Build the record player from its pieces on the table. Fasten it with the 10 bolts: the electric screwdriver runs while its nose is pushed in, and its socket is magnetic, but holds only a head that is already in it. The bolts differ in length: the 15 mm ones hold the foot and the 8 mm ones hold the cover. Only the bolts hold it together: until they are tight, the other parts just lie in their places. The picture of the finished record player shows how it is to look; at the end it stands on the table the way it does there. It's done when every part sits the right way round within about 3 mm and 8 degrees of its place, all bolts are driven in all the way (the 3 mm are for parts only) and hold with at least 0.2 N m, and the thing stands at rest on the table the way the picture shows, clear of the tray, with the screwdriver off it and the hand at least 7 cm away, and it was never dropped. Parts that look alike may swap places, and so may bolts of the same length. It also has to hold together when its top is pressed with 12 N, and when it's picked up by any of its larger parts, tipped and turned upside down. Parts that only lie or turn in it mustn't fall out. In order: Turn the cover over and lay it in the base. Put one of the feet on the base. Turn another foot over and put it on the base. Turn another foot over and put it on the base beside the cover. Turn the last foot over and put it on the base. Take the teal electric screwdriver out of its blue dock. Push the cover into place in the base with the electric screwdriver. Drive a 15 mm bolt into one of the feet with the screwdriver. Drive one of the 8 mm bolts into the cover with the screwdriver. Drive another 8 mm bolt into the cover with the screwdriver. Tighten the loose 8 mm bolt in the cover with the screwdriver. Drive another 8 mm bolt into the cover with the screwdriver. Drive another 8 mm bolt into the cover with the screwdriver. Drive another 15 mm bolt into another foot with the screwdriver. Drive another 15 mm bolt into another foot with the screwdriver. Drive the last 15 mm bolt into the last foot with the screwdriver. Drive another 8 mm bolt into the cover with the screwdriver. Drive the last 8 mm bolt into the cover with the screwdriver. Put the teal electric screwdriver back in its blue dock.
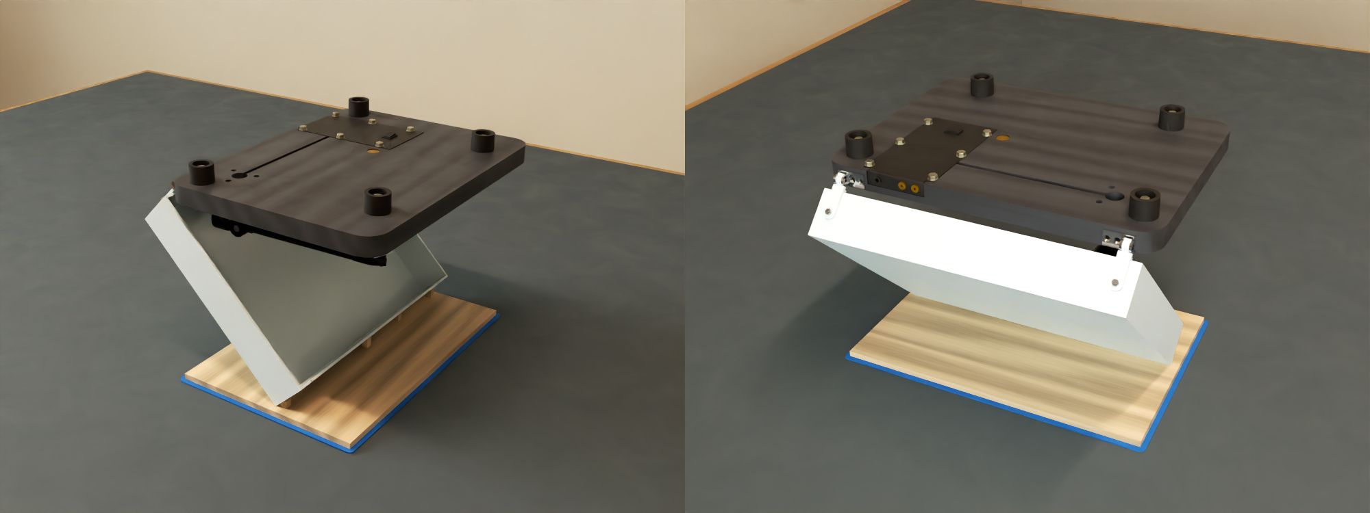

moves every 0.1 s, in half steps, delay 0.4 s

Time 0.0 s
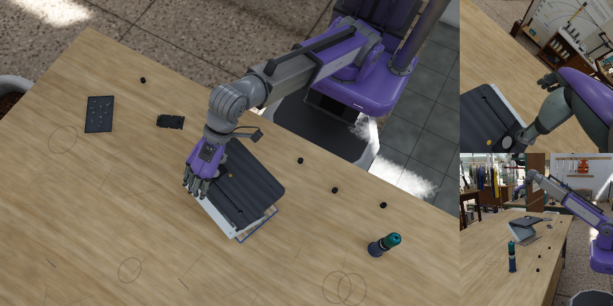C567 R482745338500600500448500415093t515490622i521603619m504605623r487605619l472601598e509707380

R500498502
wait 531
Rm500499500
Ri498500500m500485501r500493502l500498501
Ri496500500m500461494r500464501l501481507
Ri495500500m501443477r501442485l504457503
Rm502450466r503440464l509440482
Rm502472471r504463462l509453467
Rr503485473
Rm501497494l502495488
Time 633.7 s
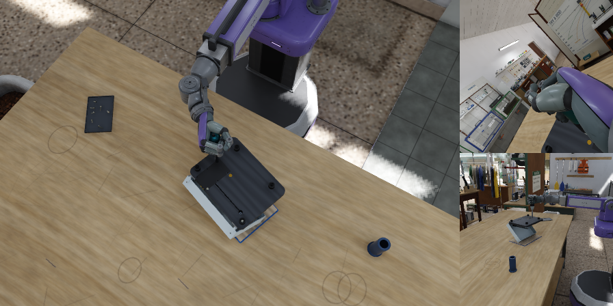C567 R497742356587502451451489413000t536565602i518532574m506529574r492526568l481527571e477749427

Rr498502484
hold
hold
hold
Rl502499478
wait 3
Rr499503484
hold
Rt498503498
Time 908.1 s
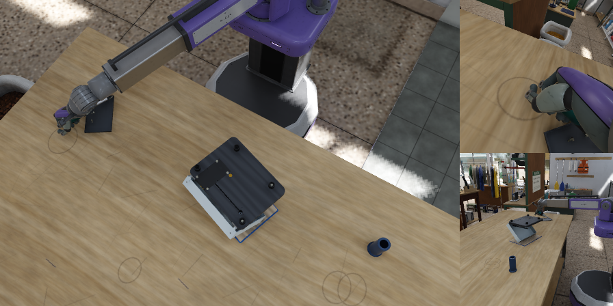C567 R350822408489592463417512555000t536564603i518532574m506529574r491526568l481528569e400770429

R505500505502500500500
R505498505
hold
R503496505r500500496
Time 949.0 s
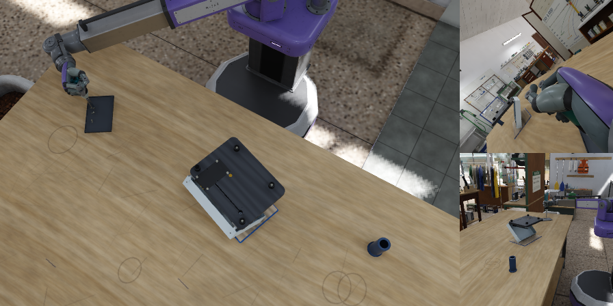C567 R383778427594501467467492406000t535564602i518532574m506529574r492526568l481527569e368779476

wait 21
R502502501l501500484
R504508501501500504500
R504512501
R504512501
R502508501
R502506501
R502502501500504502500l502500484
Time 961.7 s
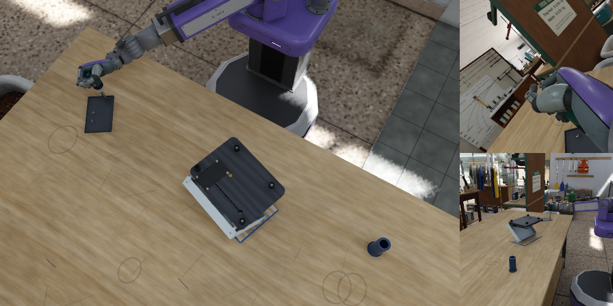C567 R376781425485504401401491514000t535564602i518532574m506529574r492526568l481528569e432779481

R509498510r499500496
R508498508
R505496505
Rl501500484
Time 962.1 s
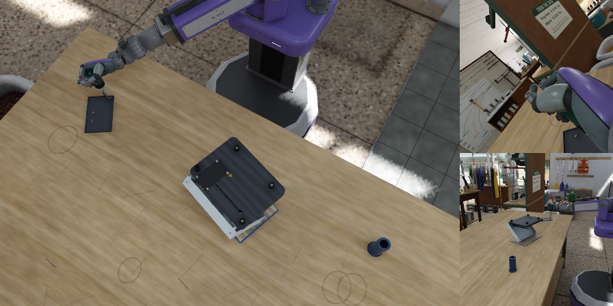C567 R376781427483503402402491517000t535564602i518532574m506529574r492526568l481528569e434779481

R500492502
R500490498
R499490496501500498500r500500496
R496494491505500495500
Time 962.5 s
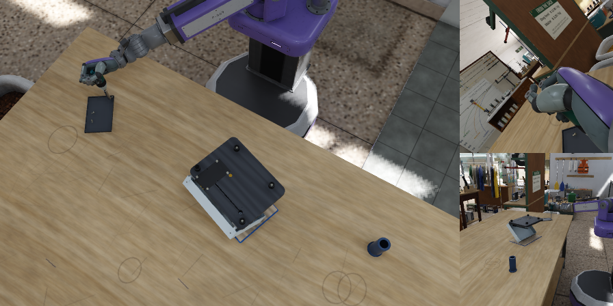C567 R378781428483503402402491517000t535564602i518532574m506529574r491526568l481528569e436779482

R487498483510498489500
R476504471516498483500
R466512463523498478500
R463518460528498474500
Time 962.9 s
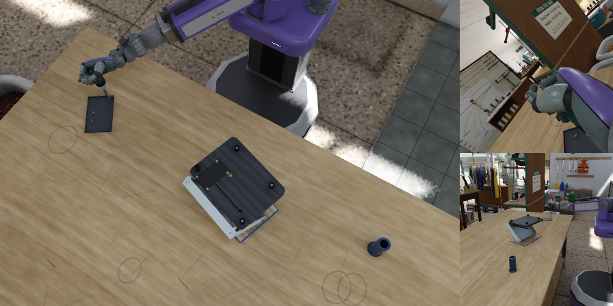C567 R377780428483503402402492517000t535564602i518532574m506529574r491526568l481527569e435778482

R461524462530496474500l502500484
R464530464530496472500r500500496
R464536466532498471500
R467540467532498471500
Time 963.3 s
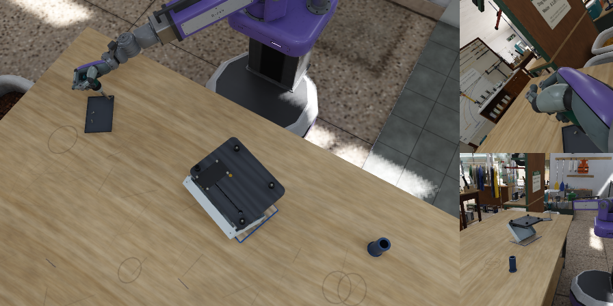C567 R372782421486516402401503515000t535564602i518532574m506529574r491526568l481527569e431773478

R470540471532498471500
R474540472532498471500
R477542473532498471500
R479546474532496471500r501501496
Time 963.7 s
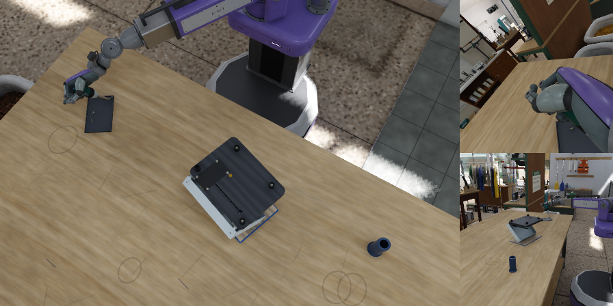C567 R365790414494537407403519514000t535564602i518532574m506529574r492526568l481527569e420767470

R481548476532496471500
R484550477532496471500
R486552479530496472500r500500496
R489554482530496472500
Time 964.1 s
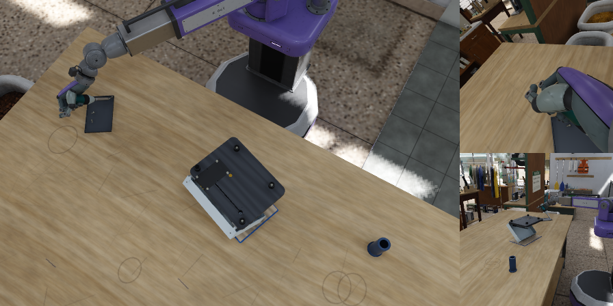C567 R360799408505555417408535518000t535564602i518532574m506529574r492526568l481527569e409763460

R495548487527496475500
R498538492522498480500r499500496
R499524496515498488500
R500510500r499500497
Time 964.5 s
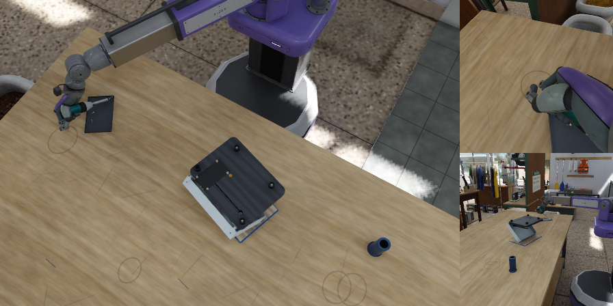C567 R357811404519568429416548524000t535564602i518532574m506529574r492526568l481528569e396763449

hold
R500496502
R500496502502500500500
hold
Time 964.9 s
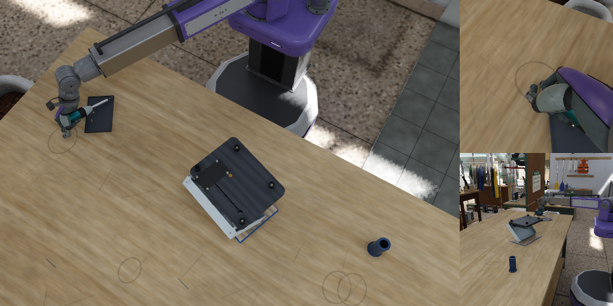C567 R357819403528573438422555529000t535564602i518532574m506529574r492526568l481528569e389766441

hold
hold
hold
hold
Rr500500497
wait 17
R497498505505504503500
R492500510508508506500
R491502515511512510500
R490502517511514512500
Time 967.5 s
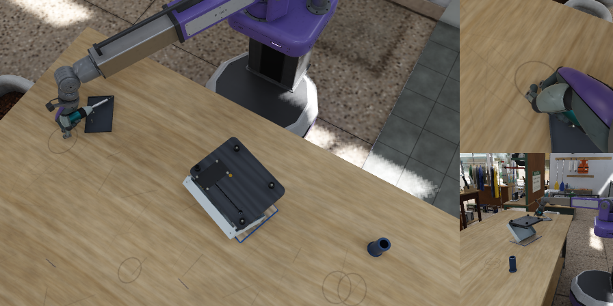C567 R357819403529573438422555529000t535564602i518532574m506529574r492526568l481528569e388766441

R493502512511510510500
R500500506
R503500505
R505498505l501499484
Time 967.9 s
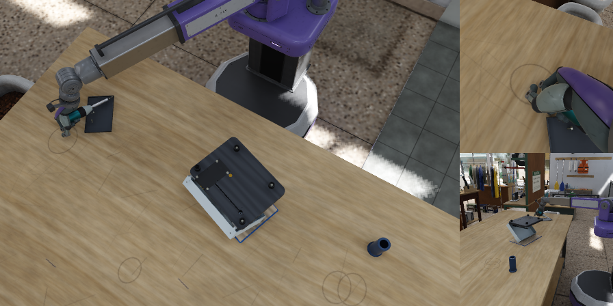C567 R355820405522577440421550536000t535564602i518532574m506529574r492526568l481528569e389767440

R505498505
hold
R503496503500500498500
R505494503497498495500
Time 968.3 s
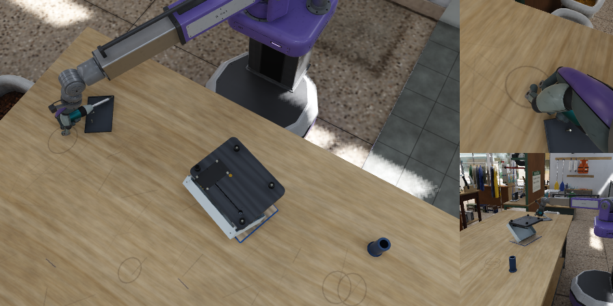C567 R354821406517580442421546540000t535564602i518532574m506529574r492526568l481528569e391767439

R505494503494496493500
R506494500494496491500
R504494501494496491500l502500483
R504494501492496492500
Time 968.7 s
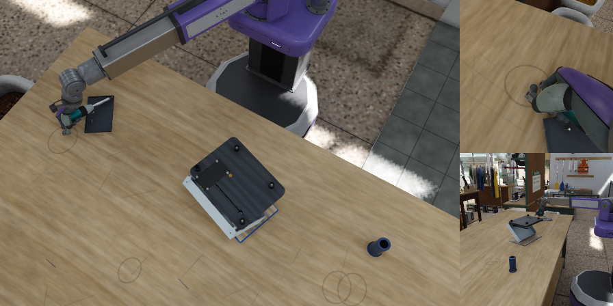C567 R355821406518579442421547540000t535564602i518532574m506529574r492526568l481527569e392767440

R506492500489494488500
R510490498483490484500
R506492499491494490500
R497498505505502505500r500499497
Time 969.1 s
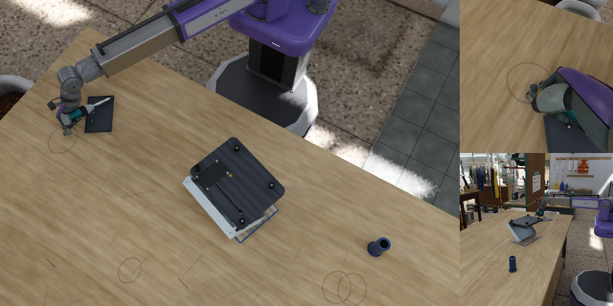C567 R356821406524575439423553535000t535564602i518532574m506529574r492526568l481528569e390767442

R492504508519510518500
R490504509522514523500
R497500503514508513500
R506496499497498495500r500500497
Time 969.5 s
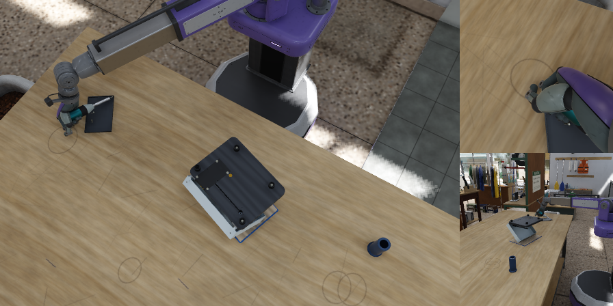C567 R357820405532569435425561528000t535564602i518532574m506529574r492526568l481528569e386767445

R511490495483490482500
R512486497478486479500
R506488499489492488500
R499494504505502505500
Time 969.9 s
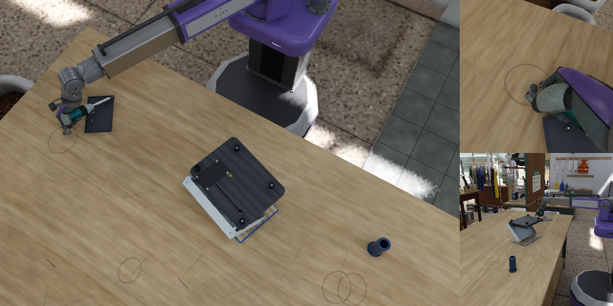C567 R355821407520578441422549538000t535564602i518532574m506529574r492526568l481528569e391767441

R493498506517510518500r500501497
R492500508522514523500
R492500508524514523500
R492500508524514523500
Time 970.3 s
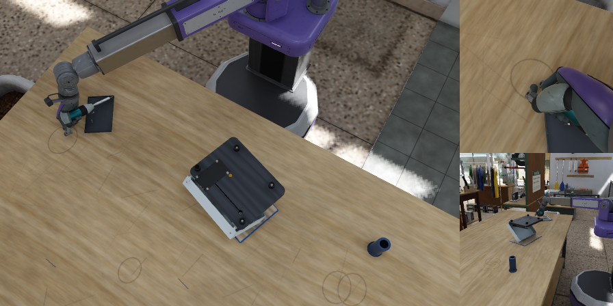C567 R357819405532569435425561528000t535564602i518532574m506529574r492526568l481528569e386767445

R495498505514508513500
R504494499497498497500
R510492498485490483500
R513490495479488476500
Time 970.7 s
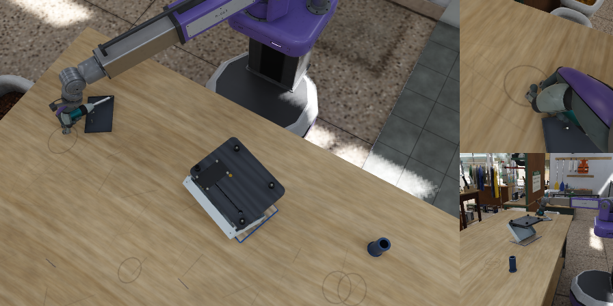C567 R355821407515581443421544542000t535564602i518532574m506529574r492526568l481528569e392767440

R513488495477486475500r499500497l501499483
R511488495478486477500t498502499
R506492499489492488500
R499498502507502502500t499501499
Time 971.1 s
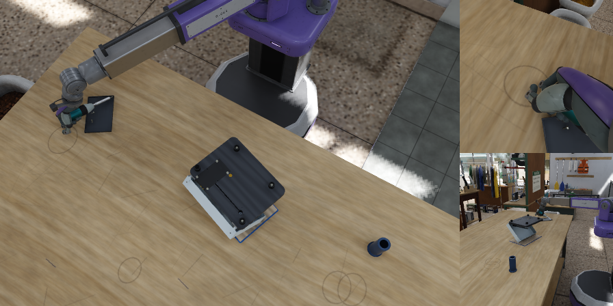C567 R356820407519579441421548539000t535564602i518532574m506529574r492526568l481528569e392767440

R491502506519510516500
R489502507522514523500
R495500503514508513500l502500483
R504494499497498495500t499501500
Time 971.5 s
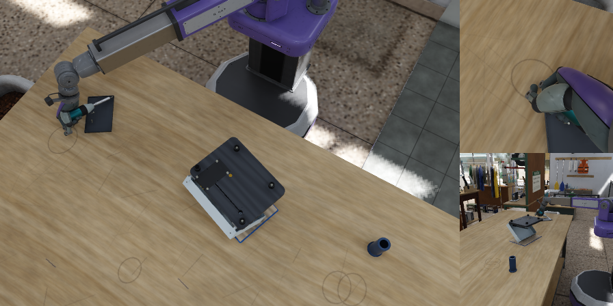C567 R357819405531569434425560527000t535565602i518532574m506529574r491526568l481527569e387767445

R506492499490492486500
R504492499494494491500
R499490496
R497488495r500500496
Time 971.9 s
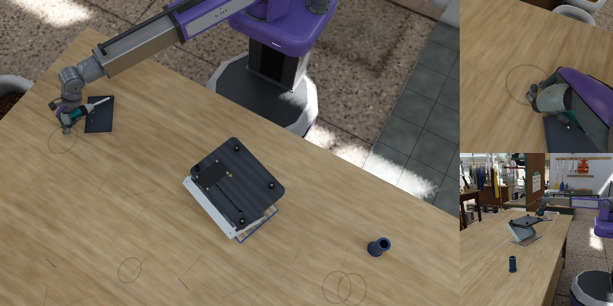C567 R355820406520578440422549538000t535565602i518532574m506529574r491526568l481527569e391767441

R494486491
R491484490
R491484490
R492488494r500500497
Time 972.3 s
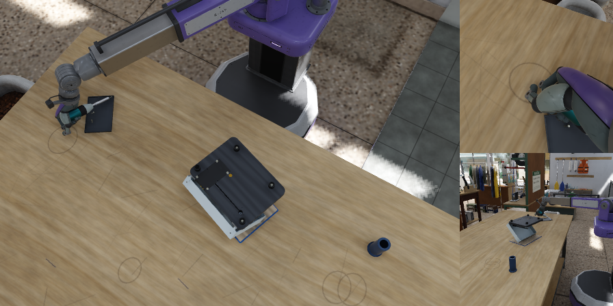C567 R356819405526573437423555532000t535564602i518532574m506529574r491526568l481527569e388766443

R495492497
Rt498502499
hold
hold
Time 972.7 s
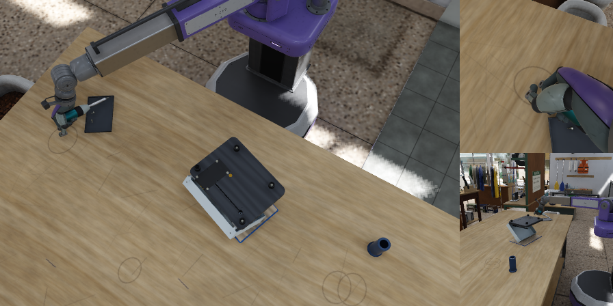C567 R354817403526573437423555532000t535564602i518532574m506529574r492526568l481528569e387764441

hold
hold
Rt498502498
hold
Rt498502499
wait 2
Rt498502499
hold
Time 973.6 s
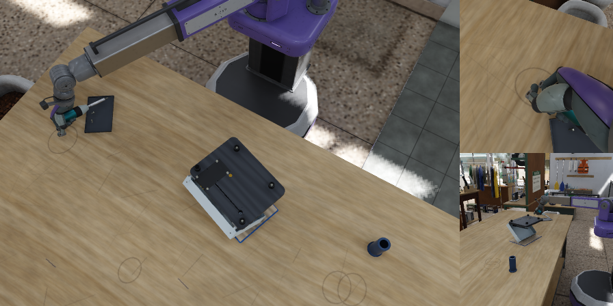C567 R353816403526573437423555532000t534565602i518532574m506529574r492526568l481528569e386764440

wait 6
Rt498502500
hold
hold
Rt498503499
Rt499502499
Rt500501499
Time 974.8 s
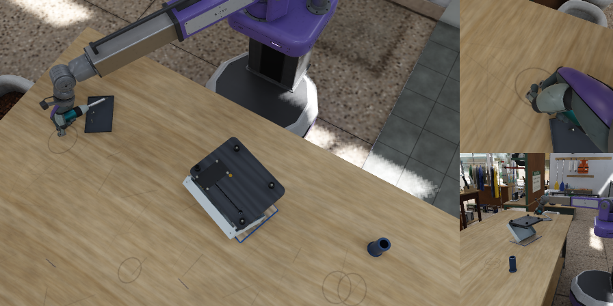C567 R353816403526573437423555532000t534565602i518532574m506529574r492526568l481528569e386764440

Rt500500499
hold
hold
hold
